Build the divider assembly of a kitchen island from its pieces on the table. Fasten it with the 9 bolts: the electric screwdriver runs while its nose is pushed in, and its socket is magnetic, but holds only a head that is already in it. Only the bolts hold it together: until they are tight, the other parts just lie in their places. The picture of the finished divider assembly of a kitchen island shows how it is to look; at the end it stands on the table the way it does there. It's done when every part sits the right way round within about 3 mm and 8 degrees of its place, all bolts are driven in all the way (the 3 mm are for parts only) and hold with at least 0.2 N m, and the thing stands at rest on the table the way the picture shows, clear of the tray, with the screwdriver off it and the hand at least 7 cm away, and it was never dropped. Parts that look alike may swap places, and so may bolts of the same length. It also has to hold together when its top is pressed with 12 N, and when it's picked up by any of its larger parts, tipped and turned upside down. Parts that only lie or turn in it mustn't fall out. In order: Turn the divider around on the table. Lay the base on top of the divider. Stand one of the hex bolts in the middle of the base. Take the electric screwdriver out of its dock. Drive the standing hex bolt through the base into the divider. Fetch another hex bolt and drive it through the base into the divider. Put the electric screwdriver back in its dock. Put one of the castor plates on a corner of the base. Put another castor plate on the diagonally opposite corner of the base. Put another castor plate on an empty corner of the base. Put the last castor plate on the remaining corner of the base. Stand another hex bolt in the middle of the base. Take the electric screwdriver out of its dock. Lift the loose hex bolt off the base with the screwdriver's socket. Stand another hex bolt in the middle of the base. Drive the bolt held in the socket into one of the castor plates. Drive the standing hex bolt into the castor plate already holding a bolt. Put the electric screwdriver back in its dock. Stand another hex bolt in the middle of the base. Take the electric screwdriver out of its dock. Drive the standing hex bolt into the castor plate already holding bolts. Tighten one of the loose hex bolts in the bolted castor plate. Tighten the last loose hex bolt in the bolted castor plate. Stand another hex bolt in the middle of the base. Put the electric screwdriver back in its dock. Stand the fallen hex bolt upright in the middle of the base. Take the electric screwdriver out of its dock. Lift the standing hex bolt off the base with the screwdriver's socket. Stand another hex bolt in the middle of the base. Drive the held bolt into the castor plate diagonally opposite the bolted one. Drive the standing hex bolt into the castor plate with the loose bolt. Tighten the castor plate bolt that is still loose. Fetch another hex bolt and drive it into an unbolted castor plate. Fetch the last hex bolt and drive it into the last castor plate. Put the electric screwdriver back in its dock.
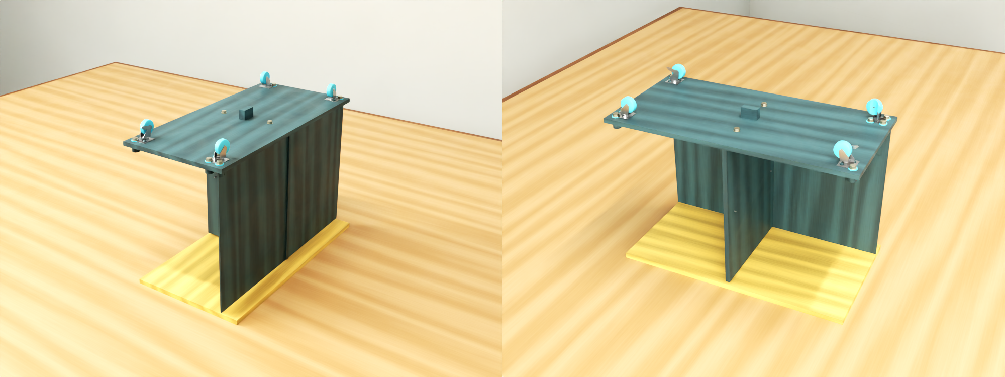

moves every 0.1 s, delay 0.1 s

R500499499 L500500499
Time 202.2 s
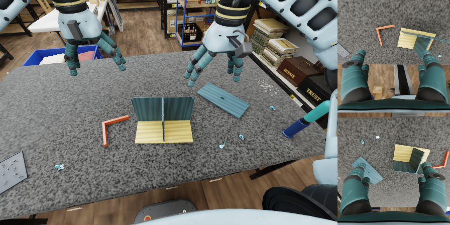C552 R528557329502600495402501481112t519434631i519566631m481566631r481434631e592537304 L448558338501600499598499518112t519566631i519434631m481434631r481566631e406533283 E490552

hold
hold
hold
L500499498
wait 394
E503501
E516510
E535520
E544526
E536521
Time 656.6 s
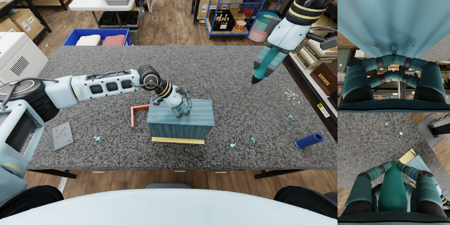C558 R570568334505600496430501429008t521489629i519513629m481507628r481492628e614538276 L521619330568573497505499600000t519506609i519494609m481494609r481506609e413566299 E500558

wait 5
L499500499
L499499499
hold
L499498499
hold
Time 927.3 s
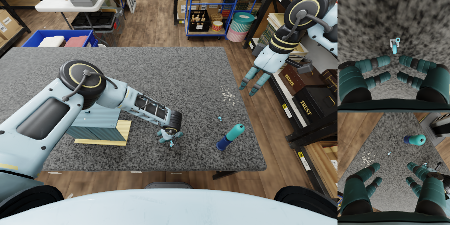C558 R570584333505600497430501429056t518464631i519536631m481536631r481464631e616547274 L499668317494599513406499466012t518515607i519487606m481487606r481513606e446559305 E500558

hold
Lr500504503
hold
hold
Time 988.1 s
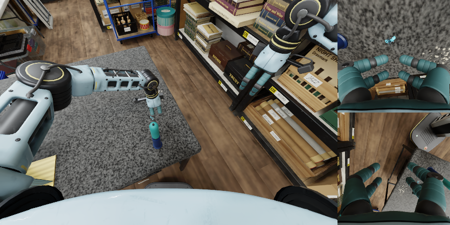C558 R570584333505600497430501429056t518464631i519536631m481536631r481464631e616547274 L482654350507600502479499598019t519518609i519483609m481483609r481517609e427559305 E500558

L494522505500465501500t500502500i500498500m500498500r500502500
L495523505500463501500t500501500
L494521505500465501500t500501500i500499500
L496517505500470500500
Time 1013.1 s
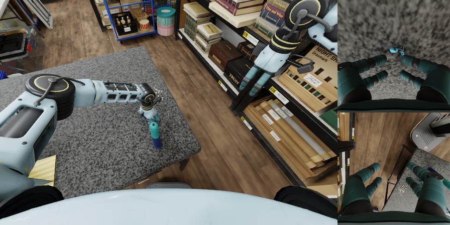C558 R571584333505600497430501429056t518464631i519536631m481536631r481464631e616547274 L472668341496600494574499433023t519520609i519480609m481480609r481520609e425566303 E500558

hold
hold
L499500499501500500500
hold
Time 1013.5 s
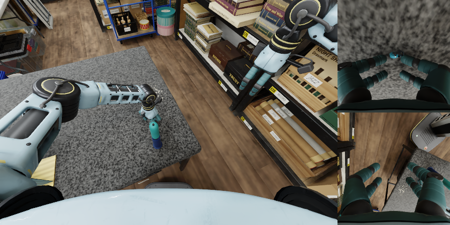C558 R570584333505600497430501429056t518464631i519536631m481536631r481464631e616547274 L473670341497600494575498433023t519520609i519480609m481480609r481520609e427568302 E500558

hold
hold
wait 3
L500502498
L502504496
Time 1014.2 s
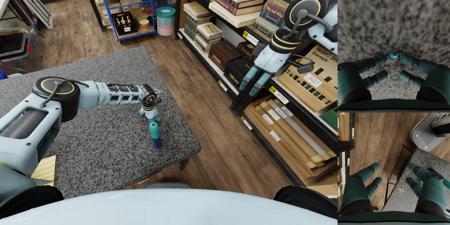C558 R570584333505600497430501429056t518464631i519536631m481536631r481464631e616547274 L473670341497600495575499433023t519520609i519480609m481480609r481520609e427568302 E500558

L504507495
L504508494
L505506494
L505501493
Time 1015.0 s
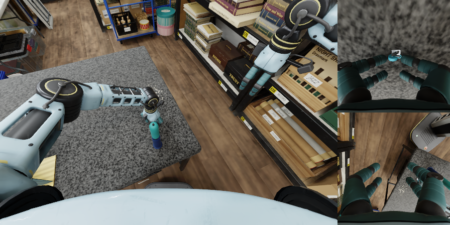C558 R570584333505600497430501429056t518464631i519536631m481536631r481464631e616547274 L476671339496600495574499433023t519520609i519480609m481480609r481520609e428569302 E500558

L497493506499538502500
L497496508499545502500
L496498509499547502500t500499499i500502499m500502499r500497499
L496499509499548502500t500499500i500501500m500501500r500499500
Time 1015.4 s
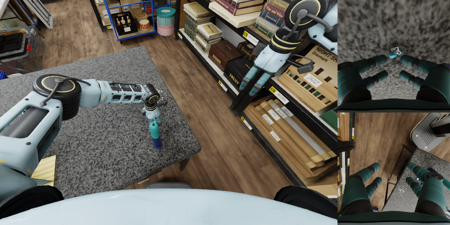C558 R571584333505600497430501429056t518464631i519536631m481536631r481464631e616547274 L475668341493600495547499412022t519519609i519481609m481481609r481519609e429567303 E500558

L496500508500548503500i500502499m500502499r500498499
L497500508500548503500t500497499i500504498m500504498r500496498
L497500508501549503500t500496498i500505497m500506497r500495497
L497499508501549502500i500505497r500495497
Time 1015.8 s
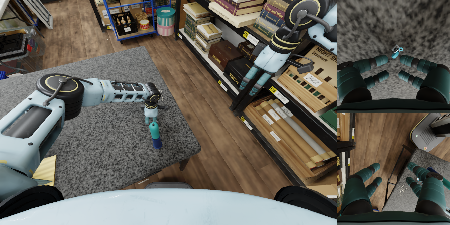C558 R570584333505600497430501429056t518464631i519536631m481536631r481464631e616547274 L474667344489599499496499400019t519518609i519483608m481483608r481517609e431567303 E500558

L496499508501547502500t500501501i500499502m500499502r500501501
L496499507501543502500t500502502
L497500505501533502500
L498500503501520501500m500498501
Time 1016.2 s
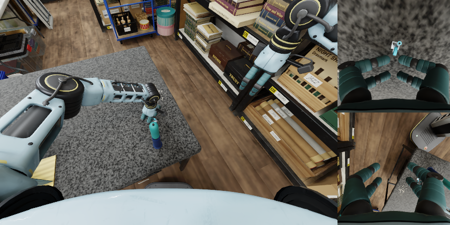C558 R570584333505600497430501429056t518464631i519536631m481536631r481464631e616547274 L473667347488599506447499415015t519516608i519485608m481485608r481515608e430566304 E500558

Lr500501501
hold
L499499499
hold
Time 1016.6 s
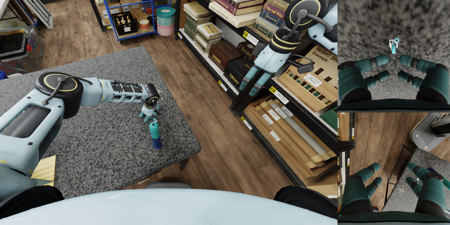C558 R570584333505600497430501429056t518464631i519536631m481536631r481464631e616547274 L473668348488599509433499426017t519517609i519484609m481484609r481516609e430566304 E500558

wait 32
L500501498500499500500
L502504495500496500500
L504508493500493500500
L504510494
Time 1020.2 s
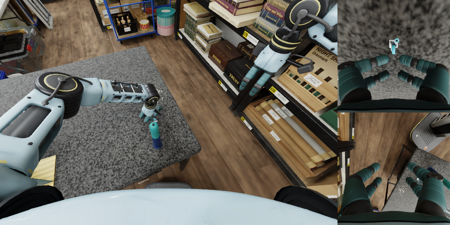C558 R570584333505600497430501429056t518464631i519536631m481536631r481464631e616547274 L473668348488599509434499425017t519517609i519484609m481484609r481516609e430566304 E500558

L502510496
hold
L500503499
hold
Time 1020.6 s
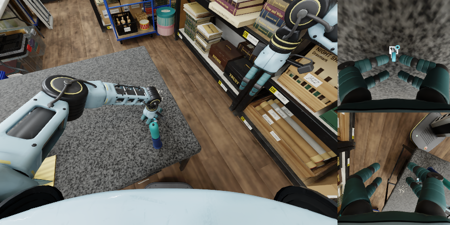C558 R570584333505600497430501429056t518464631i519536631m481536631r481464631e616547274 L474671346488599508438499422017t519517609i519484609m481484609r481516609e432568303 E500558

hold
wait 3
Lt500495500i500505500m500505500r500495500
hold
Lt500495500i500505500m500505500r500495500
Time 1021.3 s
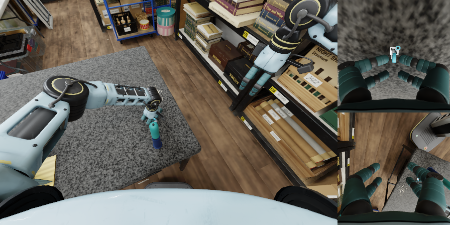C558 R570584333505600497430501429056t518464631i519536631m481536631r481464631e616547274 L474671346488599508438499422016t519516609i519484609m481484609r481516609e432568303 E500558

Lt500495500i500505500m500505500r500495500
Lt500495500i500505500m500505500r500495500
Lt500500499i500500499m500505500r500495500
Lt500501499i500499499m500505500r500495500
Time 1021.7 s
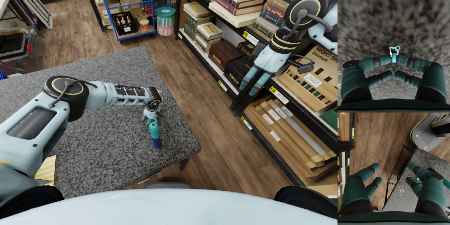C558 R570584333505600497430501429056t518464631i519536631m481536631r481464631e616547274 L474671346488599508438499422005t519510610i519489610m481490609r481510609e432568303 E500558

L499500499t500498499i500503498m500501499r500499499
Lt500496498i500506497m500502497r500498497
Lt500494497i500508496m500504495r500496495
hold
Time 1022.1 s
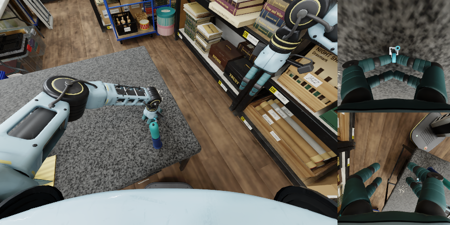C558 R570584333505600497430501429056t518464631i519536631m481536631r481464631e616547274 L474671346488599508438499422004t519510609i519489609m481493609r481507609e432568303 E500558

Lm500504497r500496497
L499499499r500497498
L499498499
L499496498m500503498
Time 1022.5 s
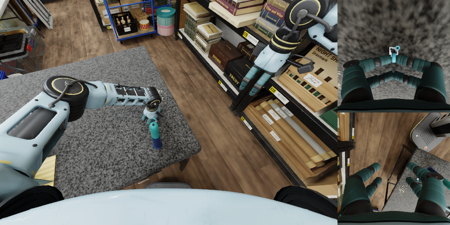C558 R570584333505600497430501429056t518464631i519536631m481536631r481464631e616547274 L474671346488599508438499422003t519509609i519490609m481494607r481506607e432568303 E500558

L500493498
L500489499t500496498
L499485499e498488503
L499485500
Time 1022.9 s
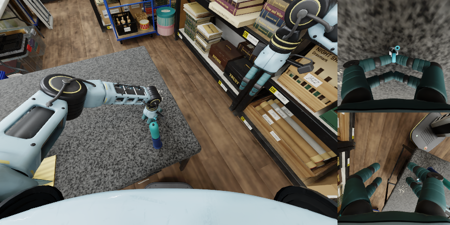C558 R570584333505600497430501429056t518464631i519536631m481536631r481464631e616547274 L474669346488599508438499422003t519509609i519490609m481494607r481506607e432567303 E500558

L498489499
L499494499
hold
hold
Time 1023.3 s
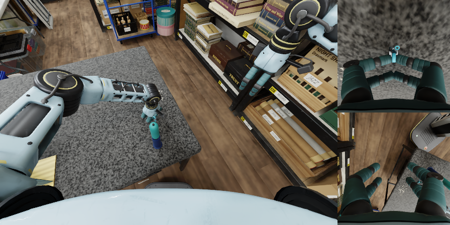C558 R570584333505600497430501429056t518464631i519536631m481536631r481464631e616547274 L474666346488599508438499422003t519509609i519490609m481494607r481506607e431564304 E500558

hold
hold
hold
hold
hold
hold
hold
hold
hold
hold
hold
hold
hold
hold
hold
hold
hold
hold
hold
hold
hold
hold
hold
hold
hold
hold
hold
hold
hold
hold
hold
hold
hold
Lt500496497
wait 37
Lt500496498
hold
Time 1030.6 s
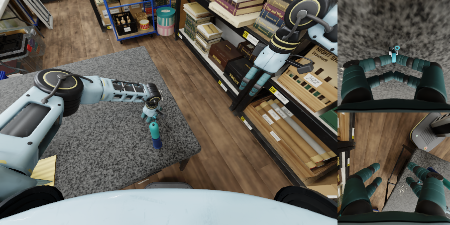C558 R570584333505600497430501429056t518464631i519536631m481536631r481464631e616547274 L474666346488599508438499422003t519509609i519490609m481494607r481506607e431564304 E500558

hold
L499499499
L499491497501497500500
L500479495501494500500
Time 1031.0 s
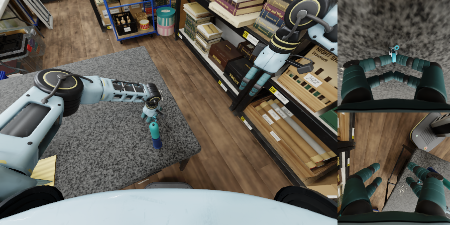C558 R570584333505600497430501429056t518464631i519536631m481536631r481464631e616547274 L474666346488599508438499422003t519509609i519490609m481494607r481506607e431564304 E500558

L500463492500490500500t500496497
L500449490500487500500
L499440488500484500500
L499435487500482500500
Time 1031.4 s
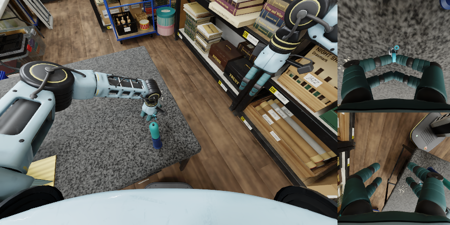C558 R570584333505600497430501429056t518464631i519536631m481536631r481464631e616547274 L474657344487599508445500416003t519509609i519490609m481494607r481506607e427558305 E500558

L499433487499482500500
L499432487499481500500
L499432487499481501500
L500433487499481501500
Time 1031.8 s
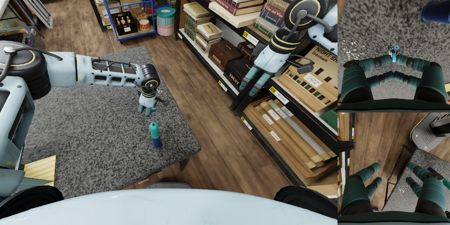C558 R571584333505600497430501429056t518464631i519536631m481536631r481464631e616547274 L474636341486599506462500407003t519509609i519490609m481494607r481506607e421546304 E500558

L500434486499482501500
L499434486499482500500e492467491
L498442486499484500500
L498452488499487500500
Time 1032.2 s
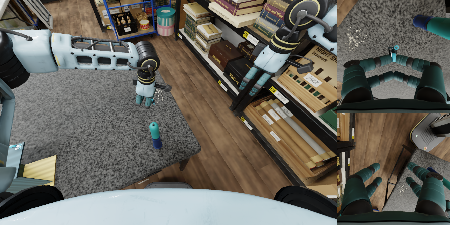C558 R570584333505600497430501429056t518464631i519536631m481536631r481464631e616547274 L475615337485599503481500402003t519509609i519490609m481494607r481506607e417535301 E500558

L499468491
hold
L499493497499498501500
hold
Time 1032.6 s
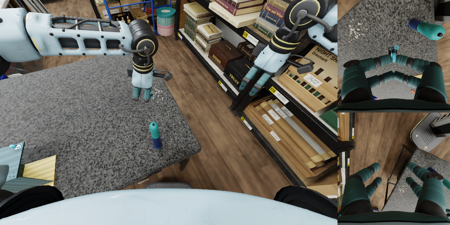C558 R571584333505600497430501429056t518464631i519536631m481536631r481464631e616547274 L474603334485599501492500400003t519509609i519490609m481494607r481506607e415529299 E500558

L499499499
hold
hold
B500501500
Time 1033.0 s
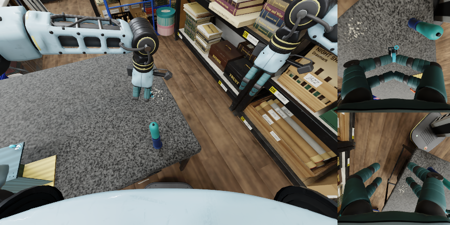C558 R570584333505600497430501429056t518464631i519536631m481536631r481464631e616547274 L474603334484599500493499400003t519509609i519490609m481494607r481506607e416529299 E500558

B498507504
B494518511
B489532518
B485544524
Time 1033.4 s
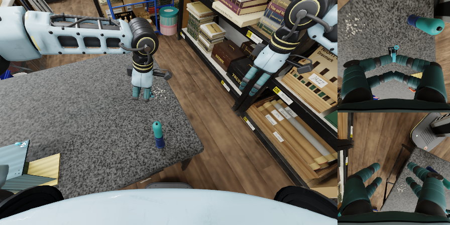C558 R569585333504600496430500429056t518464631i519536631m481536631r481464631e615547273 L473603333484599500493499400003t519509609i519490609m481494607r481506607e415529299 E500558

B482552529
B480557533
B480558534
B480556532
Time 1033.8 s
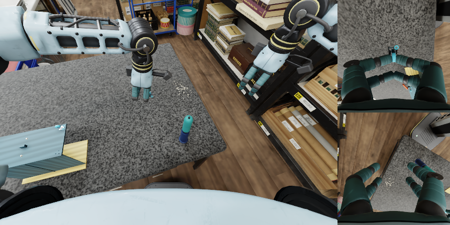C558 R570584333505600497430501429056t518464631i519536631m481536631r481464631e621547273 L474603333485599500493499400003t519509609i519490609m481494607r481506607e420529301 E500558

B482551529
B485544525
B489533519
B493520512
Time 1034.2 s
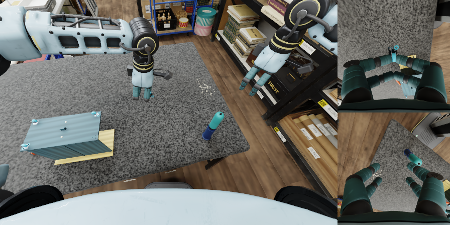C558 R571584333505600497430501429056t518464631i519536631m481536631r481464631e620547274 L475603334485599500493499400003t519509609i519490609m481494607r481506607e420529301 E500558

B497509506
B499510505
B499521511
B497535518
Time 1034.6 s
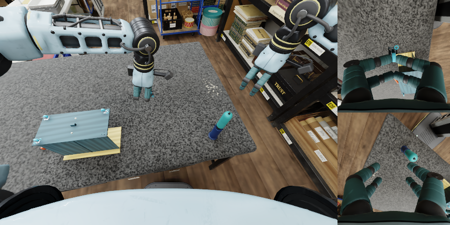C558 R570585333504600497430500429056t518464631i519536631m481536631r481464631e615547274 L474602334484599500493499400003t519509609i519490609m481494607r481506607e415529300 E500558

B494546525
B493555529
B492560532
B492562532
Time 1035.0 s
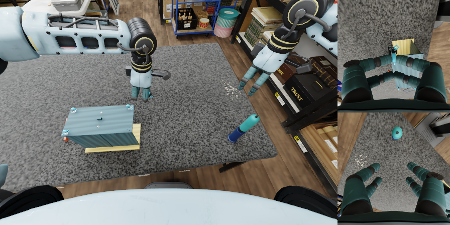C558 R570584333505600497430501429056t518464631i519536631m481536631r481464631e620547273 L474603333485599500493499400003t519509609i519490609m481494607r481506607e419529300 E500558

B493559531
B494554529
B494546525
B496535519
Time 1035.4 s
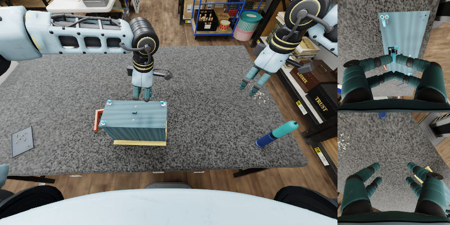C558 R571584333505600497430501429056t518464631i519536631m481536631r481464631e620547273 L475603334485599500493499400003t519509609i519490609m481494607r481506607e420529300 E500558

B498522512
hold
hold
hold
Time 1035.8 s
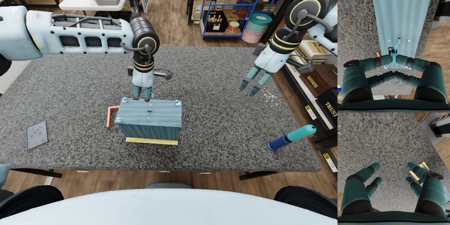C558 R571584333505600497430501429056t518464631i519536631m481536631r481464631e618547274 L475603334485599500493499400003t519509609i519490609m481494607r481506607e418529300 E500558

hold
hold
hold
hold
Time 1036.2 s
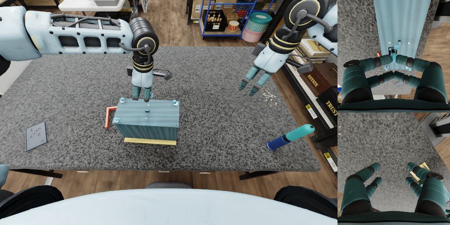C558 R570584333505600497430501429056t518464631i519536631m481536631r481464631e616547274 L474603334484599500493499400003t519509609i519490609m481494607r481506607e416529299 E500558

hold
hold
hold
hold
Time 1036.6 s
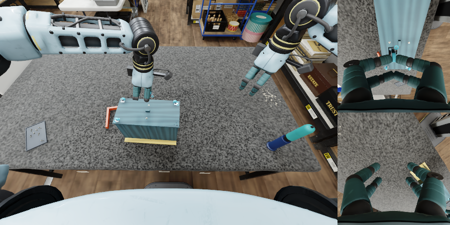C558 R570584333505600497430501429056t518464631i519536631m481536631r481464631e616547274 L474603334484599500493499400003t519509609i519490609m481494607r481506607e416529299 E500558

hold
hold
hold
hold
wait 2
